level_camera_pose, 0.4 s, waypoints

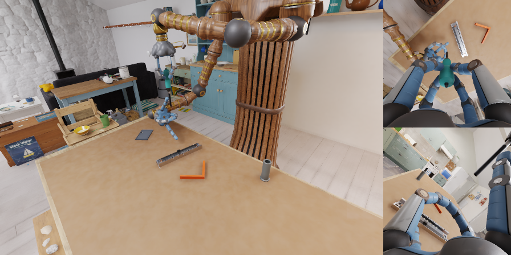R -161 536 1078, 63 -17 -76, -77 0 -64, 0, tips 0 -7 162, 137 0 165, 0 7 162, -140 0 163. L -158 250 1067, 0 100 1, 80 1 -60, 29, tips 0 23 178, 25 0 178, 0 -26 177, -24 0 178. Base. Camera 737, -4 49 87, 100 7 0
R460634520563483424423500436000t500500500i500500500m500500500r500500500 L461562517500600501580501440029t500500500i500500500m500500500r500500500 B500500500

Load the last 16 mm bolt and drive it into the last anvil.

Ri505500495r501500501 L460574517500600501574501433015t501470480i458501469m499540473r542505468
